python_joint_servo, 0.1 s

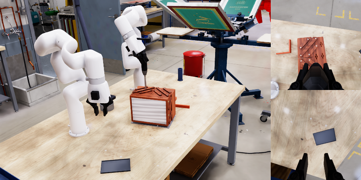R joints 0 -24 -17 129 -7 74 -127, 399 -450 290, 0 0 -100, 91 41 0, 34. L joints 42 -18 18 111 -24 76 -107, 347 -1 415, 50 9 -86, 16 -99 -1, 32. Camera 1299 -1315 907, -57 73 -39, 80 59 -7
right.servo_j([0.006, -0.420, -0.289, 2.251, -0.122, 1.298, -2.215])
right.gripper.move(0.034)
left.servo_j([0.727, -0.306, 0.319, 1.930, -0.420, 1.328, -1.876])
left.gripper.move(0.032)

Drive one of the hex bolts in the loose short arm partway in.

left.servo_j([0.743, -0.449, 0.287, 2.030, -0.383, 1.348, -1.920])
left.gripper.move(0.000)
